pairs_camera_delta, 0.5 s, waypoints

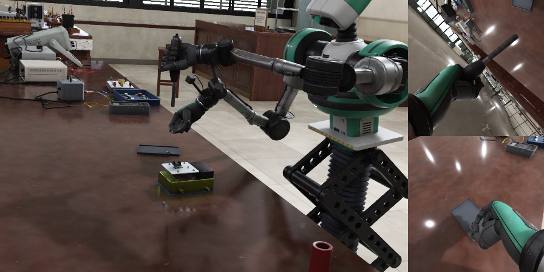R -105 -5 1805, -41 87 -25, -58 -4 81, 0, tips 18 40 106, 19 53 107, 7 44 67, -10 41 60, -22 40 54. L -146 -223 1575, -96 10 -26, 27 12 -95, 0, tips 35 -64 103, 20 -39 66, 5 -38 66, -10 -34 62, -22 -32 59. Base. Camera 540, 8 -96 -26

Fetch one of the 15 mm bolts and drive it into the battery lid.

R: position x=-1 y=-12 z=-21 rotation rx=-11.9 ry=-12.8 rz=+3.8 thumb thumb_x=+0 thumb_y=+1 thumb_z=-1 index index_x=+0 index_y=-2 index_z=-1 middle middle_x=+0 middle_y=+0 middle_z=+0 ring ring_x=+0 ring_y=+0 ring_z=-1 little little_x=+0 little_y=+0 little_z=+0 | L: position x=-8 y=-10 z=+32 rotation rx=+0.2 ry=+0.1 rz=-0.2 thumb thumb_x=+0 thumb_y=-1 thumb_z=-1 index index_x=+0 index_y=-6 index_z=-9 middle middle_x=+0 middle_y=-8 middle_z=-6 ring ring_x=-1 ring_y=-8 ring_z=-8 little little_x=+0 little_y=-10 little_z=-11 | base forward=+0 left=+0 turn_left=+0.0
